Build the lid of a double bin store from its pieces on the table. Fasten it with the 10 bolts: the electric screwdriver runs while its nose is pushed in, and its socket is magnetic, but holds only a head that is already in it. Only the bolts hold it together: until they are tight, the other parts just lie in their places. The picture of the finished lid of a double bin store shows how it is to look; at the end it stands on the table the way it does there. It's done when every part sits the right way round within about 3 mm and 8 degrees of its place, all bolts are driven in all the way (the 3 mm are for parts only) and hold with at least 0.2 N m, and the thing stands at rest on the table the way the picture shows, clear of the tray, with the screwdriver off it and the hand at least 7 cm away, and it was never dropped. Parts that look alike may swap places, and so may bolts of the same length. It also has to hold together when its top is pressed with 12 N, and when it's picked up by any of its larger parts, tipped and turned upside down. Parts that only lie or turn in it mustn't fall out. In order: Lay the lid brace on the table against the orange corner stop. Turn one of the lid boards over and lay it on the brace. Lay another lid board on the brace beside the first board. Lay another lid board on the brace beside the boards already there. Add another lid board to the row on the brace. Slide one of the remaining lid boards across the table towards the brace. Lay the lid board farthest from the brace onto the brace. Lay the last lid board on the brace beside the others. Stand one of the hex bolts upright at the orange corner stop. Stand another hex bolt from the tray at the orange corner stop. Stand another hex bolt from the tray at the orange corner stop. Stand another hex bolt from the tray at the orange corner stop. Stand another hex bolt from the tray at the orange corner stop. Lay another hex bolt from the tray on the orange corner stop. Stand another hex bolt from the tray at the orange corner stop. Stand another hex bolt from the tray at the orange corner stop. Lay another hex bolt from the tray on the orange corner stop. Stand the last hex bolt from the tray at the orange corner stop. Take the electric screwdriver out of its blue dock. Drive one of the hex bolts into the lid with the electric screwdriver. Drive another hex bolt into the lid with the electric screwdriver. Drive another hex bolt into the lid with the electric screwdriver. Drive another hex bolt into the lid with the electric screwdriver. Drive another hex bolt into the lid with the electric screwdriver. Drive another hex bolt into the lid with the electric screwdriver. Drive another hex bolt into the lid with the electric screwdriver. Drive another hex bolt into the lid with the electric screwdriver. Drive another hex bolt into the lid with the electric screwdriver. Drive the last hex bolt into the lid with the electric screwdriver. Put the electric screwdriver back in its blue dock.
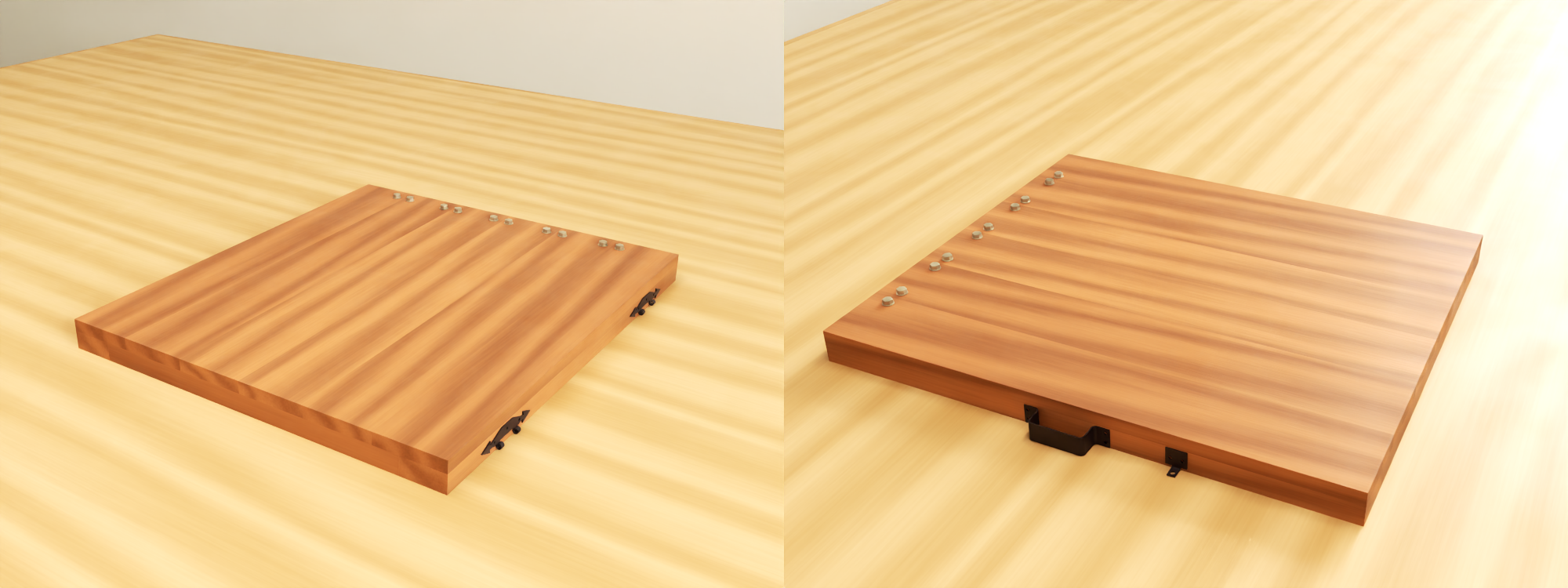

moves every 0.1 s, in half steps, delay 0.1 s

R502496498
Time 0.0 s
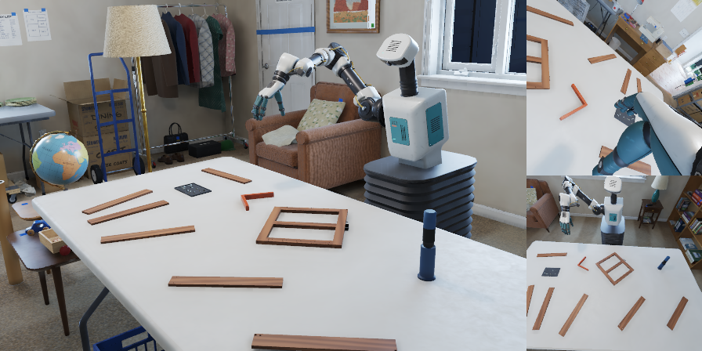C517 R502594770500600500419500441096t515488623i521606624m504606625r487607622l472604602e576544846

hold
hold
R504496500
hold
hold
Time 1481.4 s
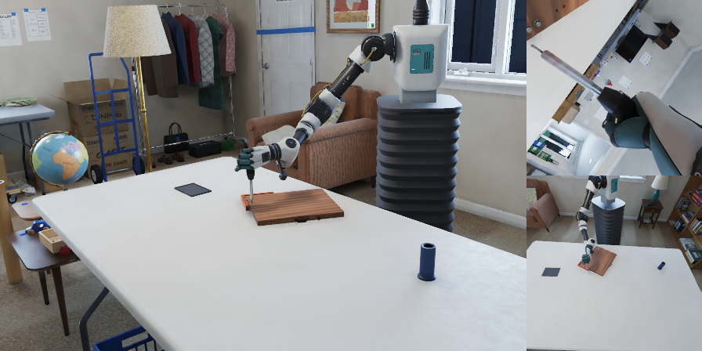C517 R466624704401505514486501401000t535564602i520538568m505537567r491534562l477534557e554596787

R519496453
R516500463
R514500469
R511502479m501508490
R507502487
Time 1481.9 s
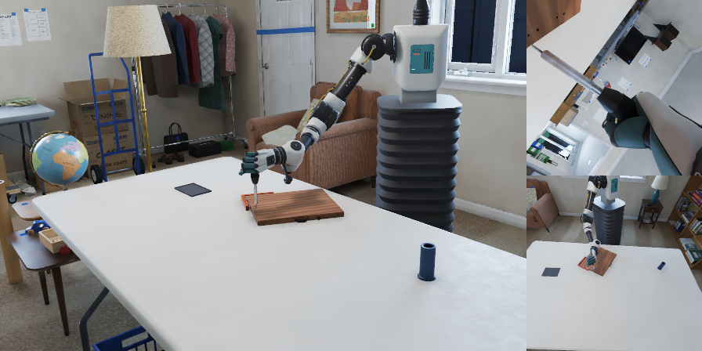C517 R470626695401505514486501401000t535564602i520538568m506537567r491534562l477534558e558598778

R504502496500498498500
hold
hold
hold
R504494500
Rm500508490l500508493
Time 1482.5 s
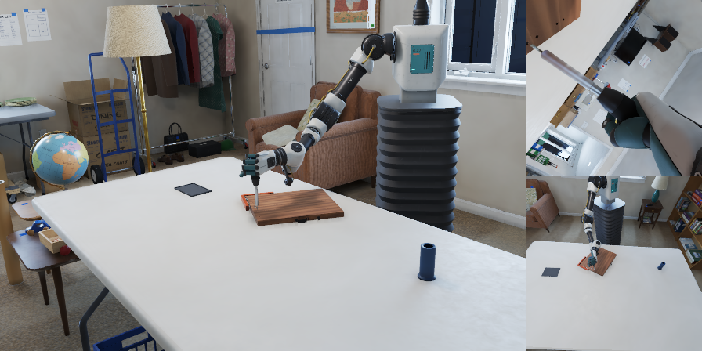C517 R470626694401506513487501401000t535564602i520538568m506537567r491534562l477534558e558598777

hold
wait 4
Rl500509493
Ri501509489
hold
Rm499508490
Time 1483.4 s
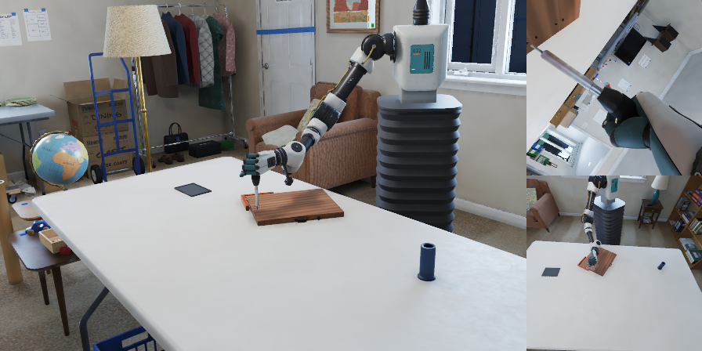C517 R470626694401506513487501401000t535564602i520538568m505537567r491534562l477534557e558598777

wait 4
Rm500508490
hold
hold
R502498502
R500500500
R500502500m501508490
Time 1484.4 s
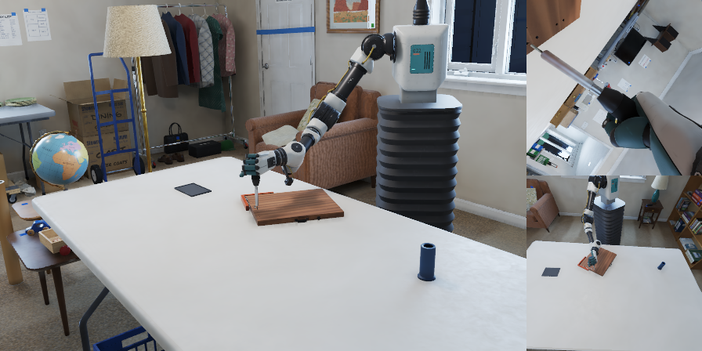C517 R470627694401506513487501401000t535564602i520538568m505537567r491534562l477534557e558598777

R502502500
R504502502
Ri501509490
hold
hold
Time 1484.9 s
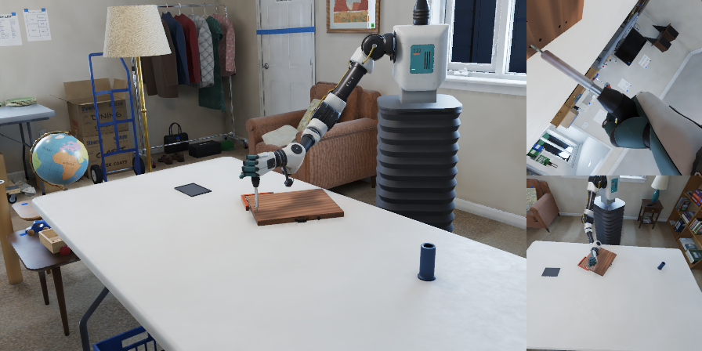C517 R470628694401506513487501401000t535564602i520538568m506537567r491534562l477534557e558598777

hold
hold
hold
Rm500508490
Rl500509494
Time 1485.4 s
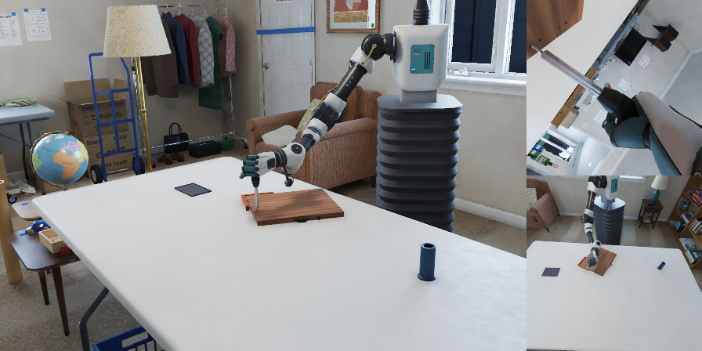C517 R470628694401506513487501401000t535564602i520538568m506537567r491534562l477534557e558598777

hold
hold
hold
hold
R502496500i502509489
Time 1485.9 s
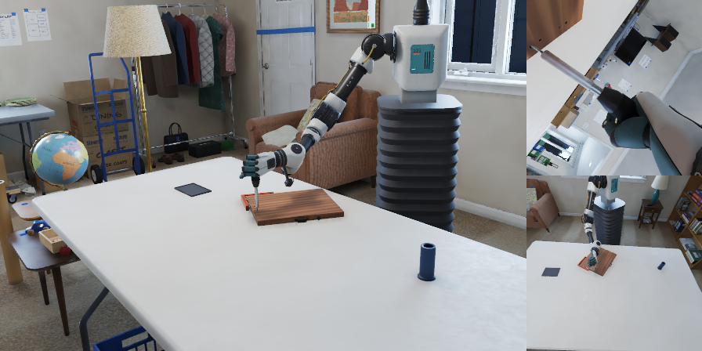C517 R470628694401506513487501401000t535564602i520538568m506537567r491534562l478534558e558598777

R502494500r500509490
R502490500
R502490502m499508489
hold
R502496502
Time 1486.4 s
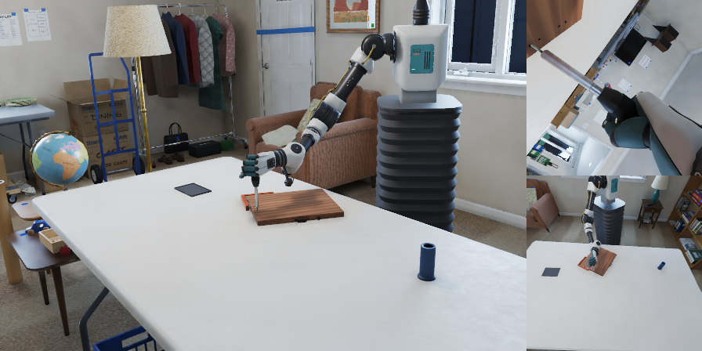C517 R470627694401506513487501401000t535564602i520538568m505537567r491534562l478534558e558598777

R504498500
Rr499509490l499508493
R502498502
Rm500508489
hold
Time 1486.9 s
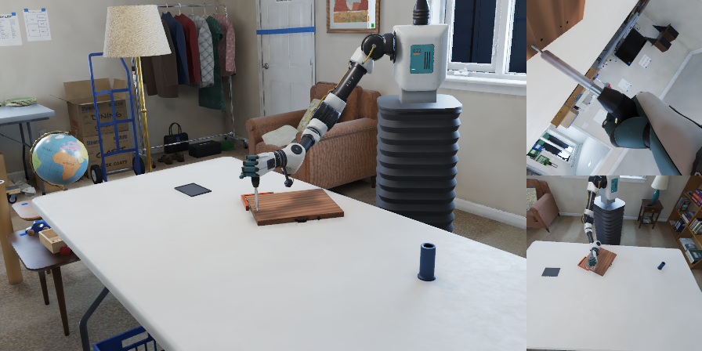C517 R470628694401506513487501401000t535564602i520538568m505537567r491534562l477534557e558598777

Ri501509490
hold
hold
Rm501508490
hold
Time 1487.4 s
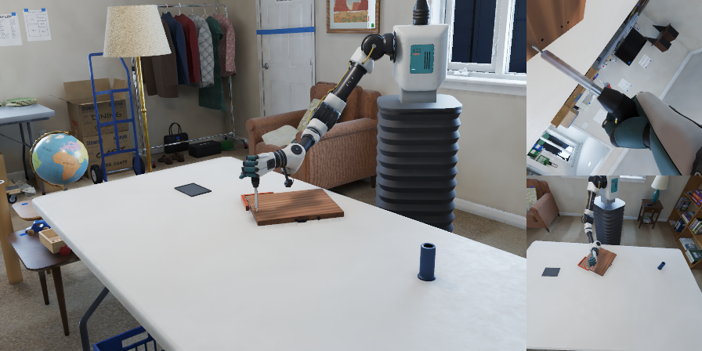C517 R470628694401506513487501401000t535564602i520538568m505537567r491534562l477534557e558598777

hold
hold
hold
Rl500509494
Rm500508490
hold
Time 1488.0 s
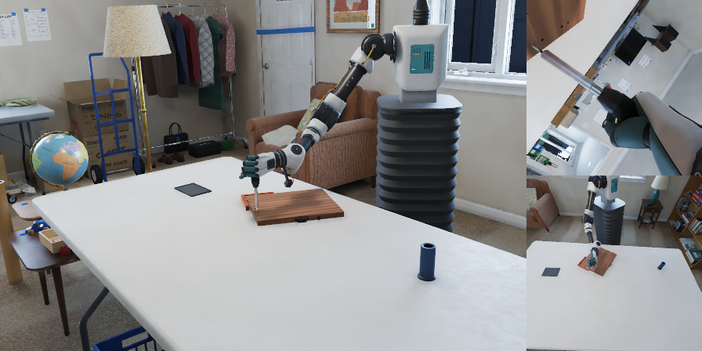C517 R470628694401506513487501401000t535564602i520538568m506537567r491534562l477534557e558598777

R504496500l500509493
R502500500
R502504500
R498506500
R498506500
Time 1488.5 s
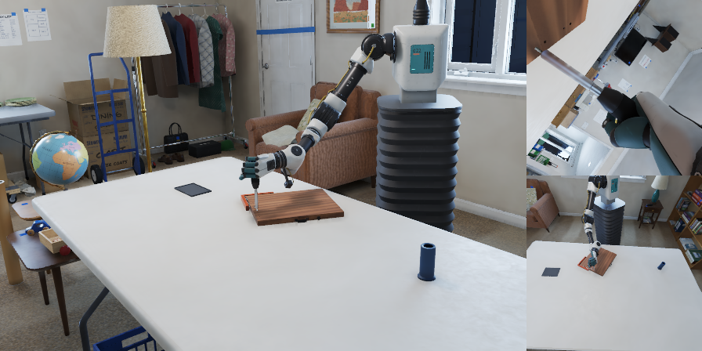C517 R469630694401505513487501401000t535564602i520538568m506537567r491534562l477534557e558598776

R498504502
R500506502
R502508502m499508490
hold
hold
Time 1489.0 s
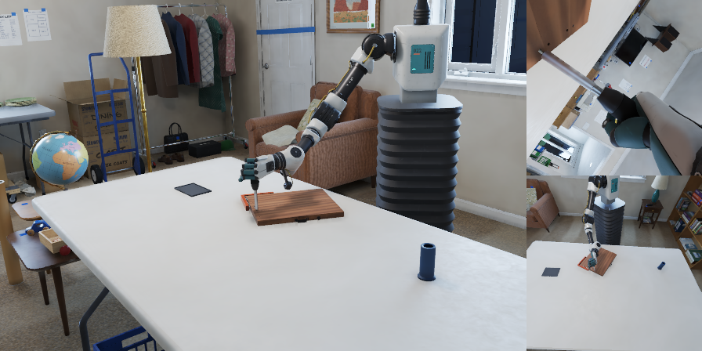C517 R469631694401507513487501401000t535564602i520538568m505537567r491534562l477534557e558598775

R504504502
R504504504m500508490
hold
hold
hold
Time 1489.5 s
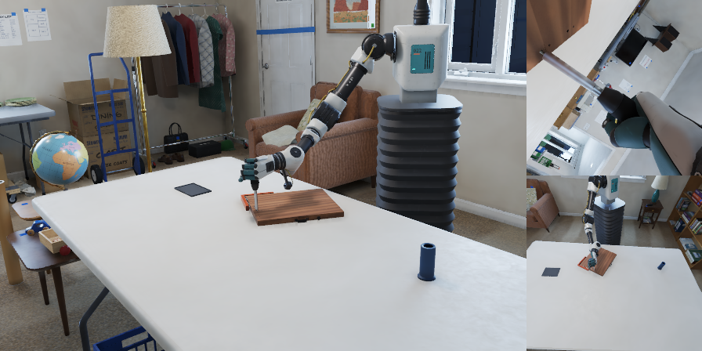C517 R469631694401507513487501401000t535564602i520538568m505537567r491534562l477534557e558598775

Rm501508490
hold
R504504502
hold
R504504504
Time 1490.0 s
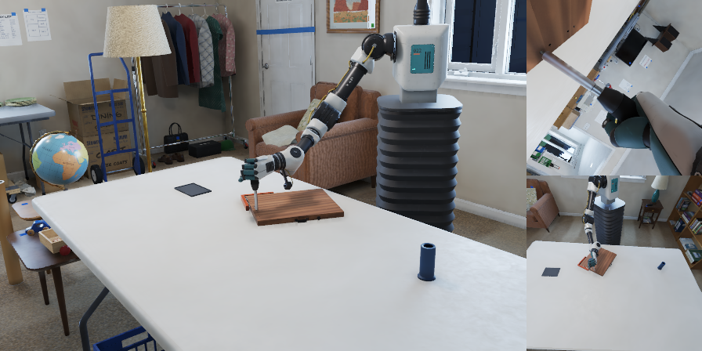C517 R469631694401507513487501401000t535564602i520538568m506537567r491534562l477534557e558598775

hold
hold
R504504502
hold
R504504502m500508490
